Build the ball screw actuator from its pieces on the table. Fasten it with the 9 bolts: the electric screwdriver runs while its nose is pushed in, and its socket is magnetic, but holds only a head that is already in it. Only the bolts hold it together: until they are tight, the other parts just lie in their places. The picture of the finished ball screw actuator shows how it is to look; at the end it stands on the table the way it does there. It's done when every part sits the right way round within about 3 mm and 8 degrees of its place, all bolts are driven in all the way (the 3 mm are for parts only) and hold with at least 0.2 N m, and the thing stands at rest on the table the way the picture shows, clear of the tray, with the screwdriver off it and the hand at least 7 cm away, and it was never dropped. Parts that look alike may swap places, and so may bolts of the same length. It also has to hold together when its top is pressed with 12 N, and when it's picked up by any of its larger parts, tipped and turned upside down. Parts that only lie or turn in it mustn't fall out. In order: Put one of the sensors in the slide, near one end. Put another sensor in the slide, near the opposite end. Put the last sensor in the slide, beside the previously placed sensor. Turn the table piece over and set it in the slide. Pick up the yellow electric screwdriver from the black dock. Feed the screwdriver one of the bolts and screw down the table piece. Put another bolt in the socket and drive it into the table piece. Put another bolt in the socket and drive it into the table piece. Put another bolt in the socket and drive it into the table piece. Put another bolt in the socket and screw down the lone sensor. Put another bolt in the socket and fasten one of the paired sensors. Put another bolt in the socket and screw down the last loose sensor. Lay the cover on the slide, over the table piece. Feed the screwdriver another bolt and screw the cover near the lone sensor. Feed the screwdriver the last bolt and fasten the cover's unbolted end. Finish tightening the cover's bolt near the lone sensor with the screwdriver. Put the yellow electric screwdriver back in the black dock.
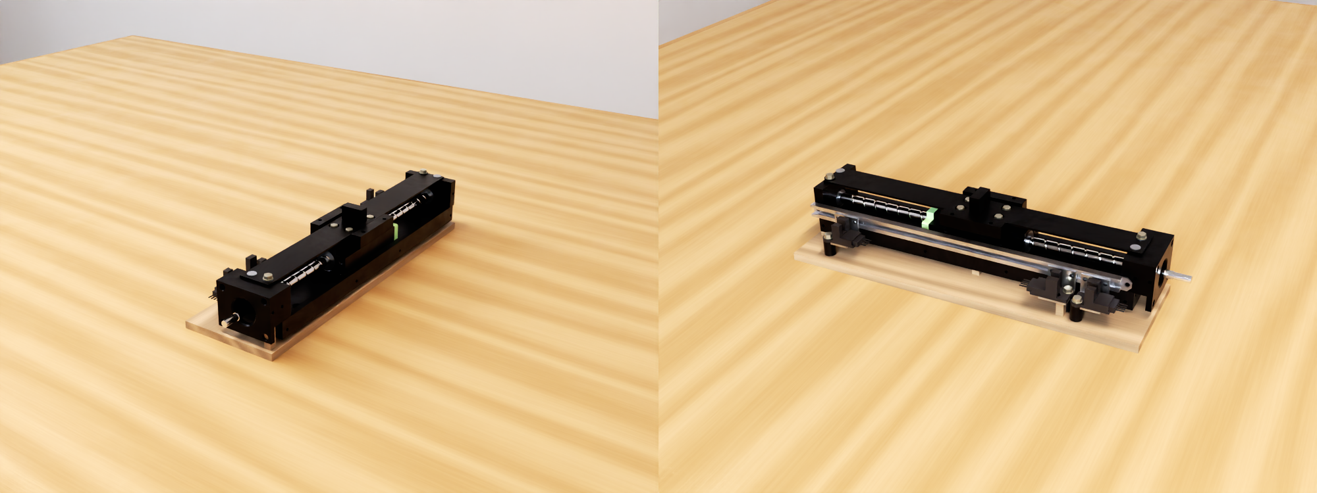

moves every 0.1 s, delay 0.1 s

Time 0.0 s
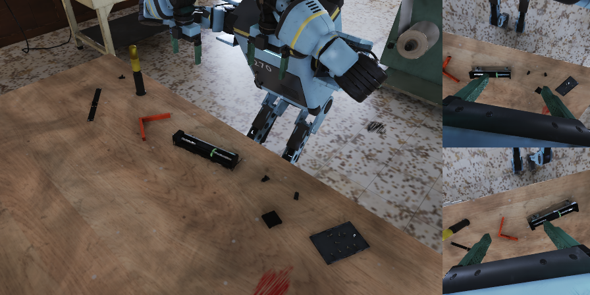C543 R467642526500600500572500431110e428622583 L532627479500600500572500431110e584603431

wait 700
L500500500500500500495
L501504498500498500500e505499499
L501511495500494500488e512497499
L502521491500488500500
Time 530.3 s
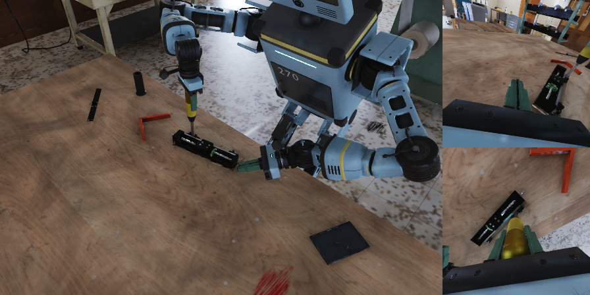C543 R471673495500600500456500590035e450618569 L512693438405530498497500600002e626646403

hold
hold
hold
hold
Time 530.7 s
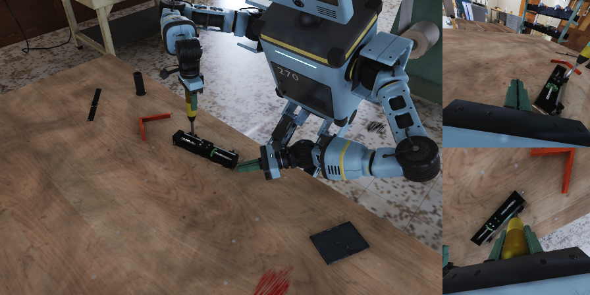C543 R472673495500600500454500589035e450618569 L512693438405530498497500600002e626646403

hold
hold
hold
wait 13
R500500500
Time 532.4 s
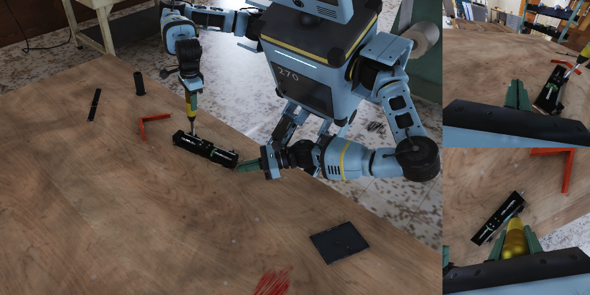C543 R472673495500600500456500590035e450618569 L512693438405530498497500600002e626646403

R500497499
R500494499
R501491500
R501482500 L500500500
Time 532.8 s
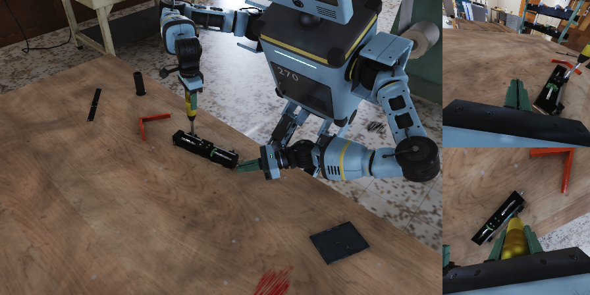C543 R471672495500600500456500590035e450618569 L512693438405530498497500600002e626646403

R500474501
R503470496500499500500
R509469489500498500500
R517476479500497500500e506483475
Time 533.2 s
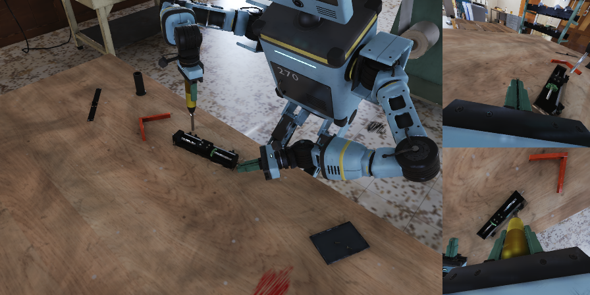C543 R473661494500600500455500589035e451614568 L512693438405530498497500600002e626646403

R525485468500495500500
R529491463500494500500
R531492464500494500500
R530492464500494500500
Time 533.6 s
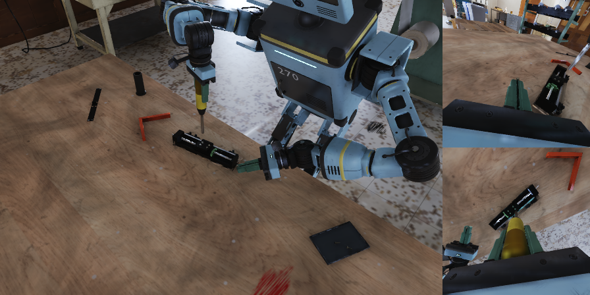C543 R484654480500600500448500585035e455608554 L512694438405530498497500600002e626646403

R529492463499493500500
R528492462499493500500e522492460
R528493461500494500500
R529493461500494500500
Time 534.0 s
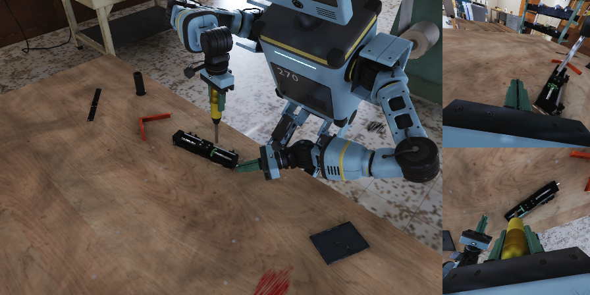C543 R496652463500600500440500580035e463605535 L512694438405530498497500600002e626647403

R529493461499494501500
R527494464499494501500
R525493468499494500500
R520494475499496500500
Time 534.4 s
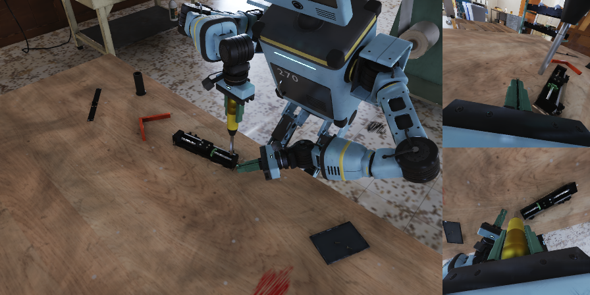C543 R509649447500600500432500574035e476604518 L512693438405530498497500600002e626647403

R513496482499497500500
R506497490
hold
R500499500500500500500
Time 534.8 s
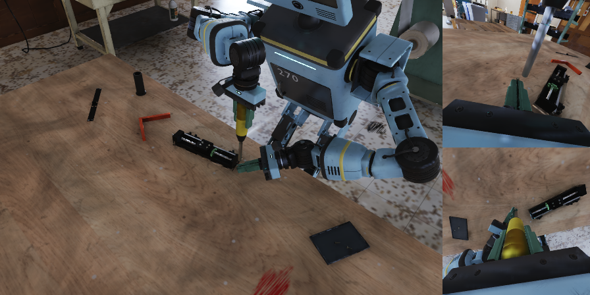C543 R514648440500600500430500571035e484604510 L512693438405530498497500600002e626647403

hold
hold
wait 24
R499500499
R496503496
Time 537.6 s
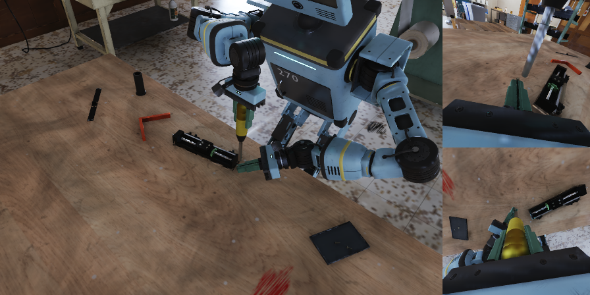C543 R514648440500600500430500571035e484604510 L512694438405530498497500600002e626647403

R495505495
R496505496
R498504498 L500499500
R500503499
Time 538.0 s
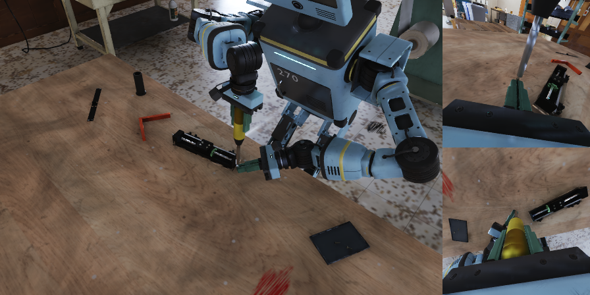C543 R512650438500600500430500571035e484606510 L512694438405530498497500600002e626647403

R500503500
R500501500
hold
R501499499
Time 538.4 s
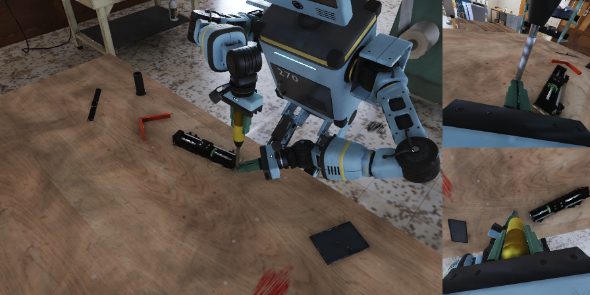C543 R512651438500600500430500571035e484606509 L512693438405530498497500600002e626647403

hold
R501498500
R500498501
hold
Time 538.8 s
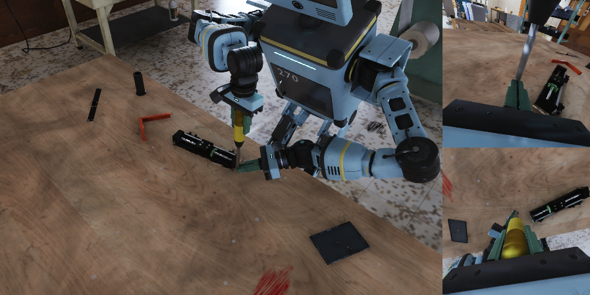C543 R513651438500600500430500571035e484606509 L512693437405530498497500600002e626647403

R499499501
hold
R500499500500501500500
R500500499500504500500
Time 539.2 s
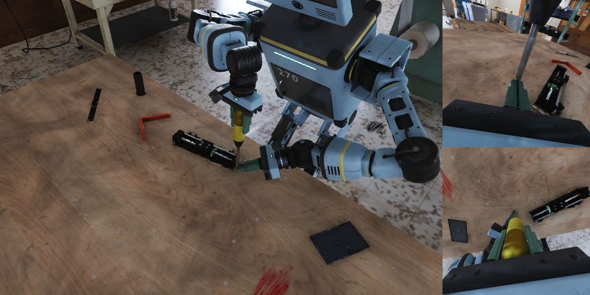C543 R512651438500600500430500571035e484606509 L512693438405530498497500600002e626647403

R501500499500507500500
R501499500500509500500
R501499500500510500500
R500499500500511500500
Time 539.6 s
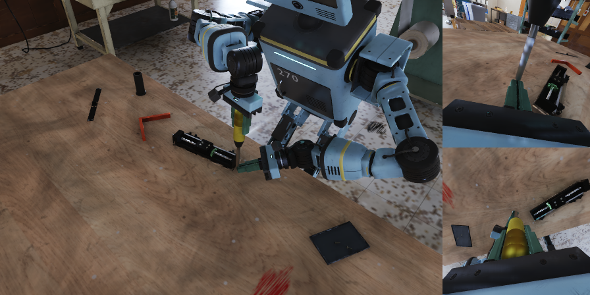C543 R512652438500600500438500579035e484606509 L512693437405530498497500600002e626647403

R500499500500507500500
R500499501500498500500
R500500501500492500500
R500500501500492500500
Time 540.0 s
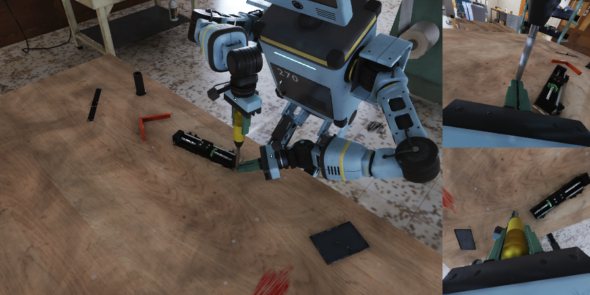C543 R512652438500600500442500581035e484606509 L512693438405530498497500600002e626647403

R500500501500494500500
hold
hold
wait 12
L500499500500500501500
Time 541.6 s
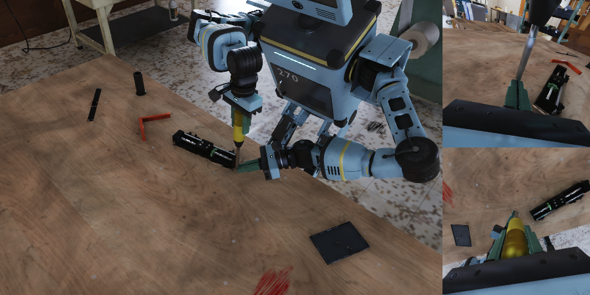C543 R512652438500600499436500577035e484606509 L512694438405530498497500600002e626647403

R500499500
R500499500500493499500
R500499500500485500500
R500500500500491500500
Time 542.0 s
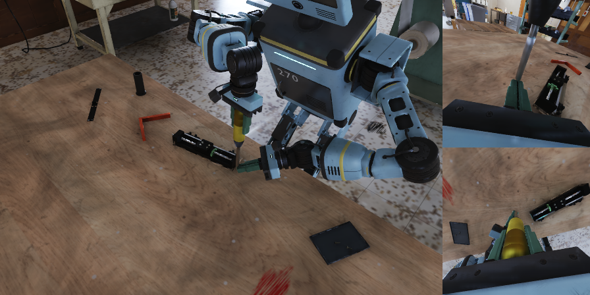C543 R512652438500600499430500572035e484606509 L512693437405530498498500600001e626647403

R500500500500504500500
R500499500500512500500
R500499500500514500500
R500499500500514500500
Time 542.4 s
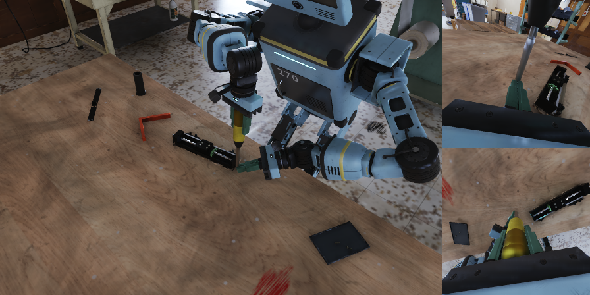C543 R512652438500600500435500576035e484607509 L512693438404529498498500600001e626647403

R500499499500514500500
R500499500500512500500
R500499500500508500500
R500499501500502500500
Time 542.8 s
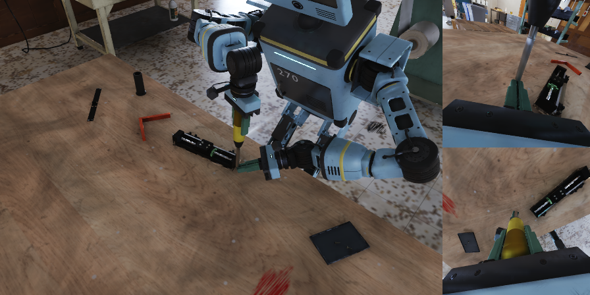C543 R512652438500600500451500587035e484606509 L512693437404530498497500600002e626647403

R500499500500496500500
R500499500500494500500
hold
hold
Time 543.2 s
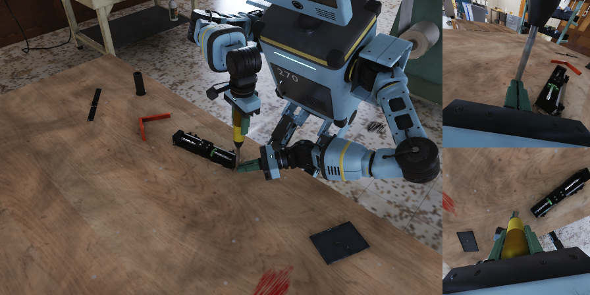C543 R512652438500600500447500585035e484606509 L512693438404530498497500600002e626647403

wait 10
R500500500
hold
hold
R501500500
hold
hold
hold
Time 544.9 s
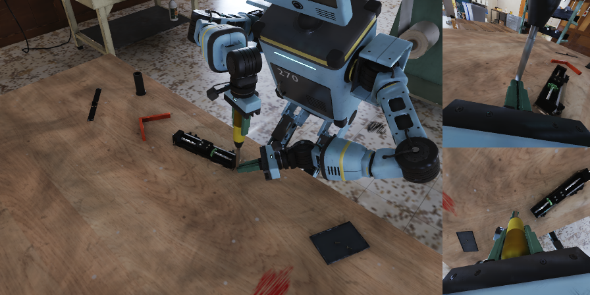C543 R512652438500600500447500585035e484606509 L512694438405530498497499600002e626647403

hold
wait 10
R500499501500504500500
R500499501500510500500
R500499500500515500500
